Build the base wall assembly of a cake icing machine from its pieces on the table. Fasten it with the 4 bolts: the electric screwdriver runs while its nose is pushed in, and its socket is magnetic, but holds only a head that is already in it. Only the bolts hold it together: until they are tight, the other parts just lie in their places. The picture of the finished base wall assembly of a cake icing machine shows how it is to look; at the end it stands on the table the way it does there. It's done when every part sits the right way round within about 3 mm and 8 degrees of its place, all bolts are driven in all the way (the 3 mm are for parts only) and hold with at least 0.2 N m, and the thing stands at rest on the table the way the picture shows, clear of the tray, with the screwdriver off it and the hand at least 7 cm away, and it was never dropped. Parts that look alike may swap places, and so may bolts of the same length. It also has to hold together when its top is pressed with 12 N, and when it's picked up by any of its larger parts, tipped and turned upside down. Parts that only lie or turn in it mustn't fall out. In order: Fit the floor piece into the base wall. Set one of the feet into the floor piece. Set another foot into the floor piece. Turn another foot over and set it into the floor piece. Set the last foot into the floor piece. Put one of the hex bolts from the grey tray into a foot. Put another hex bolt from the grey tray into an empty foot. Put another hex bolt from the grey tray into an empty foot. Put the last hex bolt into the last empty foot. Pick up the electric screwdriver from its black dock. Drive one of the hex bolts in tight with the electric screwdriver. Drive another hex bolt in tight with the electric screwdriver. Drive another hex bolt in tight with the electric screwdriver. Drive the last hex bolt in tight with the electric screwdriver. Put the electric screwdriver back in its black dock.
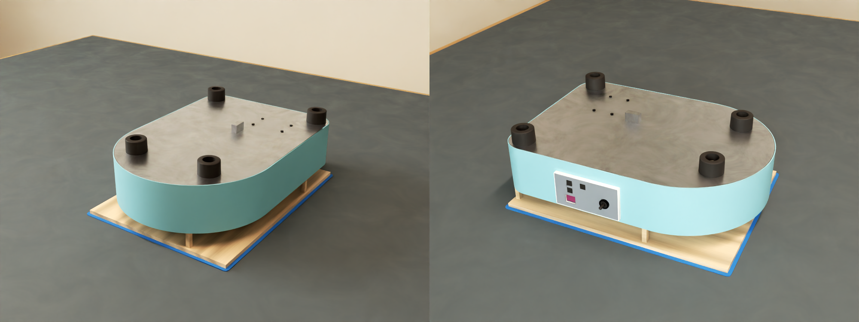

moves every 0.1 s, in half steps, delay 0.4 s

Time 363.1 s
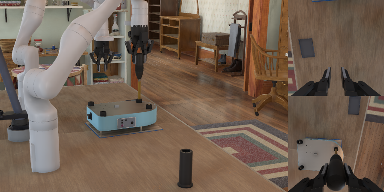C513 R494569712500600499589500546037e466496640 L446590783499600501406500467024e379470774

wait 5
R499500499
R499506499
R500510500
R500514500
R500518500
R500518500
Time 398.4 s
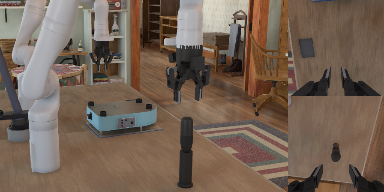C513 R531571546500600500589500546062e456470561 L446590783499600501406500467024e379470774

hold
hold
hold
hold
hold
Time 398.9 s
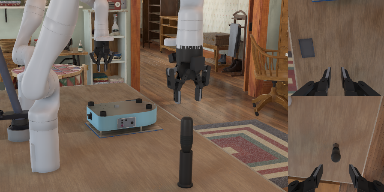C513 R530571546500600500589500546062e456470561 L446590783499600501406500467024e379470774

hold
hold
hold
hold
hold
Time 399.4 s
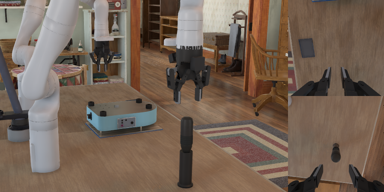C513 R530571546500600500589500546062e456470561 L446590783499600501406500467024e379470774

done
